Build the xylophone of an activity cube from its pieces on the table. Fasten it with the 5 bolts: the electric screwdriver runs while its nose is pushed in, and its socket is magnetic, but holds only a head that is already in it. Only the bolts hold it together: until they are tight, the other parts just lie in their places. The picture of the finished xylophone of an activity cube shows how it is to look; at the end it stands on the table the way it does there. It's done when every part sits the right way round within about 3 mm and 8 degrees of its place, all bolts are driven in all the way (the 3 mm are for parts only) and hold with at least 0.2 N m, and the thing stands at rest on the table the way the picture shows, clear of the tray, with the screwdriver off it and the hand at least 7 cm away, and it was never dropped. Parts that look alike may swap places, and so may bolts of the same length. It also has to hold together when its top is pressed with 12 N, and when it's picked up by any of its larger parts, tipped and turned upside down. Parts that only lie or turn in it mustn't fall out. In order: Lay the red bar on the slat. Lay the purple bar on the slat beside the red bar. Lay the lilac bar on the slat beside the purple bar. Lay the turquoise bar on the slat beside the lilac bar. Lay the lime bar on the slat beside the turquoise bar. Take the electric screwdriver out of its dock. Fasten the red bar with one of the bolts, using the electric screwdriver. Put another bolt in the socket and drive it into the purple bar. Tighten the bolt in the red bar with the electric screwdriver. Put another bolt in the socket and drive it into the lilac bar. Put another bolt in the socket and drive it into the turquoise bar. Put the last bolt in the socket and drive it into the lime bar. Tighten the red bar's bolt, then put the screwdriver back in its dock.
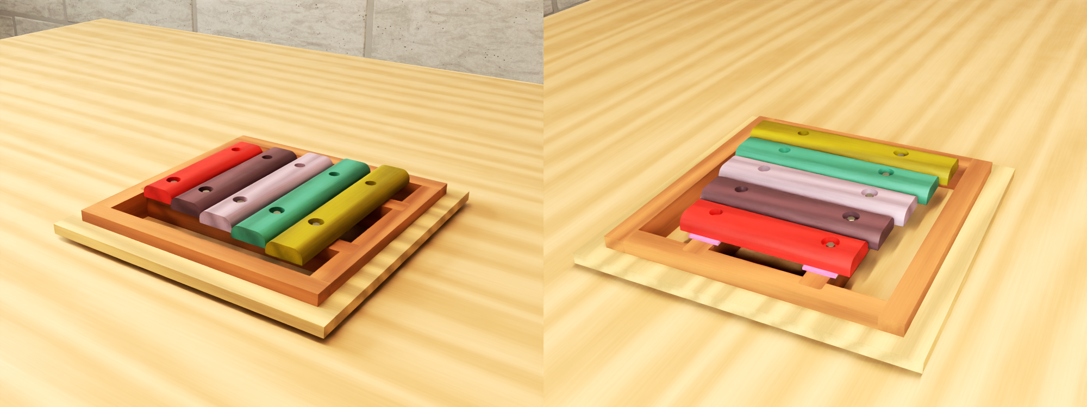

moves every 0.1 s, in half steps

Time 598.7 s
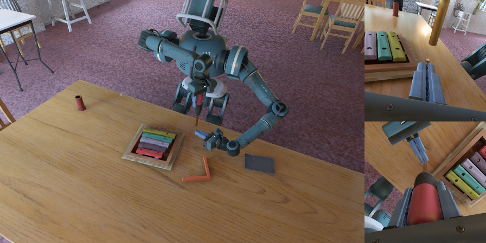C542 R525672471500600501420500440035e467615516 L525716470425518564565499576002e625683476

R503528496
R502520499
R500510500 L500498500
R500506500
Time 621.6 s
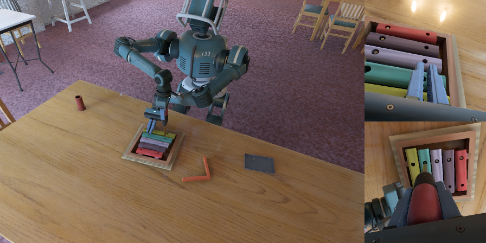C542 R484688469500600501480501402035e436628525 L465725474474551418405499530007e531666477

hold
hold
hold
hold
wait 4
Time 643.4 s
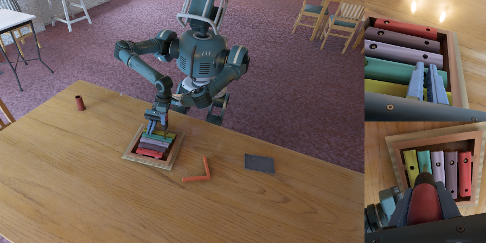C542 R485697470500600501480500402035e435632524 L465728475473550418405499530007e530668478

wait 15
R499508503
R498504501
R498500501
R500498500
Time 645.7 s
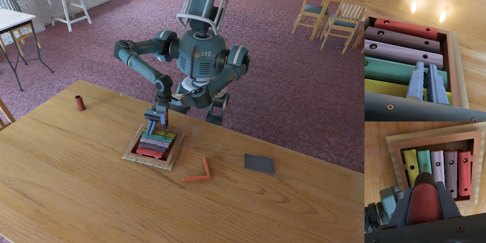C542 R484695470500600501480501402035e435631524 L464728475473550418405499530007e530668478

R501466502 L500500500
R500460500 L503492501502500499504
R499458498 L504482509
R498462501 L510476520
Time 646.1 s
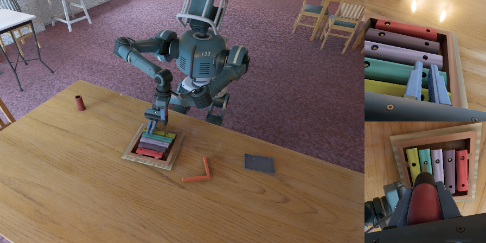C542 R484687470500600501480501402035e435628525 L465726476474551418405499530011e530667478

R500472500 L517472530
R500482500 L525470532502500499500
R500490500 L538472523504500498500
L551478513504500496500
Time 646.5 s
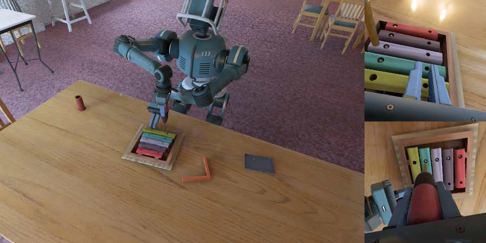C542 R484683470500600501480501402035e436626525 L469720481473552419405499531011e532665476

L567486500510502493500
L579492492513502491500
L590496484517502489500
L597500479521502487500
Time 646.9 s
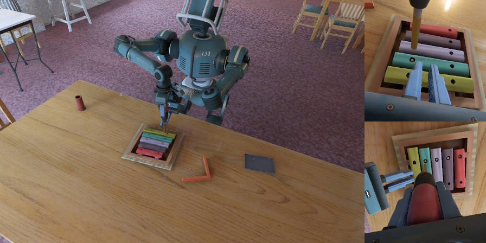C542 R484683470500600501480501402035e436626525 L486717481475561425405502532011e543662467

L602504471522504487500
L605508468522504487500
L604510466522504487500
L601510465522504487500
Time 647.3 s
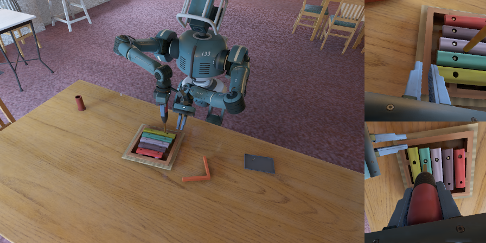C542 R484683470500600501480501402035e436626525 L508719474479574437407505536011e567657457

L603510464524504486500
L604508466524504486500e646462501
Re501496502 L606510467523506488500
L608510466523506488500
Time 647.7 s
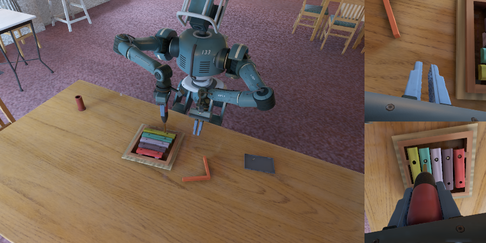C542 R484683470500600501480501402035e436625525 L531721466485586451409507541011e599650457

L606510467525506487500
L602502467523504488500
L603504469523504488500
L606506465523506488500
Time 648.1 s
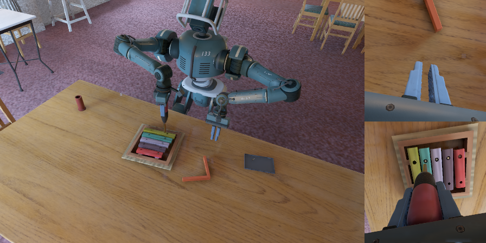C542 R484683470500600501480501402035e436626526 L553722459491594468411507546011e630648470

L605506463524508490500
L603504464524508490500
L601504465523506488500
L602506467523506488500
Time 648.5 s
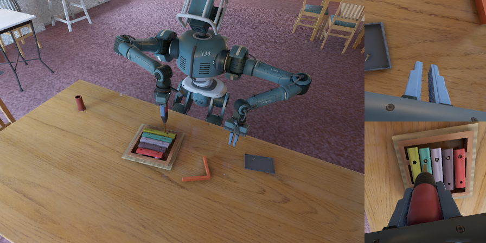C542 R484683470500600501480501402035e436626526 L572723453495598483414504551011e646650487

L598508469522508491500
L592510470519506493500
L581514473514504493500
L565516479509504496500
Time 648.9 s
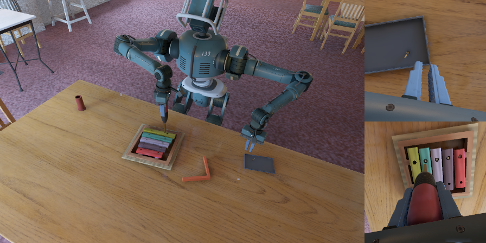C542 R484683470500600501480501402035e436626526 L594726445501600500416501555011e651652494

L548518485
L533522490501500497500
L518524496
L508524498
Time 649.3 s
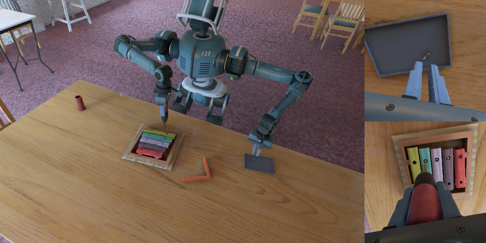C542 R484683470500600501480501402035e436626526 L602729443502600502417501556011e652653496

L503518501
hold
hold
L500500500
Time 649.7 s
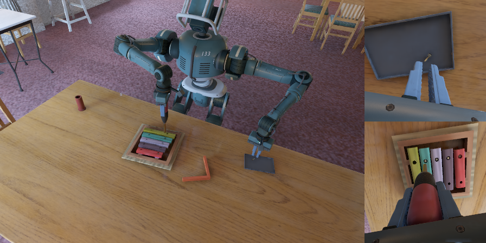C542 R484683470500600501480501402035e436626526 L603733443502600502417501556011e651653496

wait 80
L500506500
L498512501500502500500
L498520501
L499526498500502500500
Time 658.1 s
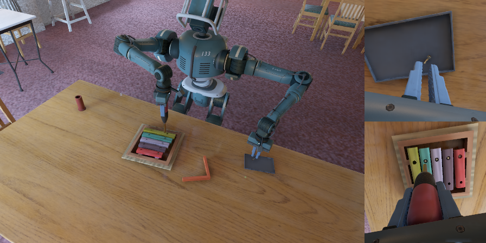C542 R484683470500600501480501402035e436626526 L602734443503600502417501556011e651653495

L499524498
L500516500
L501510502
L501506502
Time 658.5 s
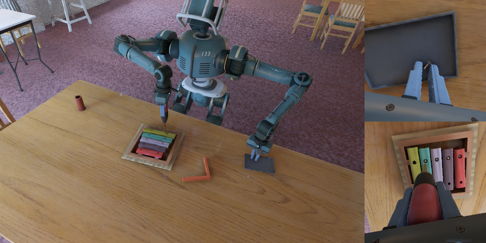C542 R484683470500600501480501402035e436626526 L602739443503600502418501557011e650653493

L500504500
L500502500
L500502500
L500502500500500500496
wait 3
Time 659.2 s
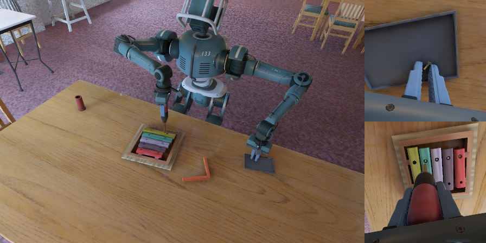C542 R484683470500600501480501402035e436626526 L602739443503600502418501557011e650653493

hold
L500502500500500500497
hold
hold
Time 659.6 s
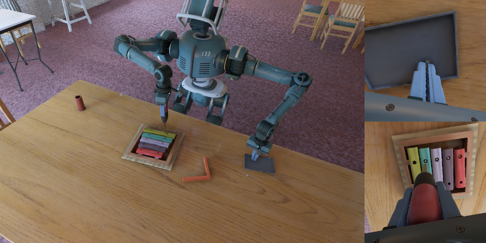C542 R484683470500600501480501402035e436626525 L602739443502600502418501557002e650653493

hold
L500502500500502500497
hold
hold
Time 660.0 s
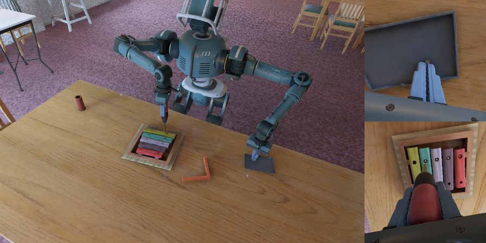C542 R484683470500600501480501402035e436626526 L602739443503600502418501557002e650653493

L501502502500500500504
hold
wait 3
L500502500500500500490
hold
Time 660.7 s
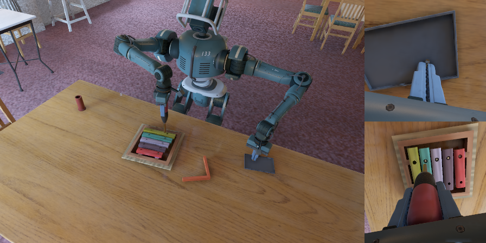C542 R484683470500600501480501402035e436626526 L602739443502600501418501557002e650653493

hold
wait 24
R500490500 L500494500
R500480500 L500480500
R501472502 L498466501501494502500
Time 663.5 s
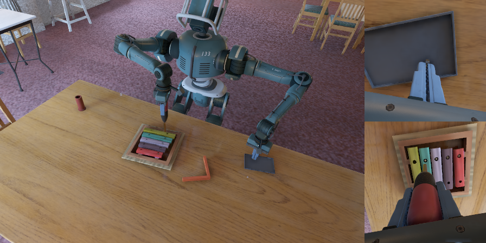C542 R484682470500600501480501402035e436625526 L602738443502600501418501557002e650653494

R504474500 L495458503502486504500
R518476500500506500500 L488458504505474506500
R534478501500514500500 L481464507511460508500
R554476500498528501500 L476472510513450509500
